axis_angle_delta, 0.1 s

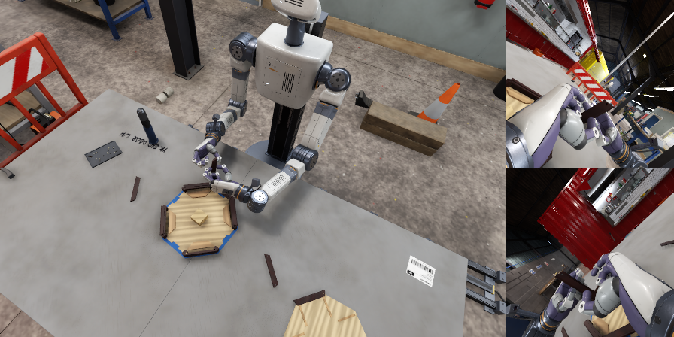R 587 -77 190, 57 82 0, 81 -56 17, 19, tips 17 23 107, 17 71 108, 6 43 74, -10 40 66, -21 39 60. L 592 -59 203, -58 -82 0, -80 57 -17, 7, tips 18 -31 106, 18 -62 107, 6 -45 63, -10 -43 56, -22 -42 51. Base. Camera 1018 304 1048, -49 -22 -84, -48 88 5

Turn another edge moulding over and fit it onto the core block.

right position: 0.1 0.3 -0.1; rotation: -0.80 0.59 -0.07 0.2; gripper: 2.0; thumb: -0.1 0.0 0.0; index: 0.0 0.0 0.0; middle: 0.0 0.0 0.0; ring: 0.0 0.0 0.0; little: 0.0 0.0 0.0
left position: 0.1 -0.1 0.1; rotation: -0.37 0.30 0.88 0.2; gripper: 0.0; thumb: 0.1 -0.3 -0.2; index: 0.1 0.4 -0.2; middle: 0.0 0.0 0.0; ring: -0.1 0.0 0.0; little: 0.1 0.1 0.1
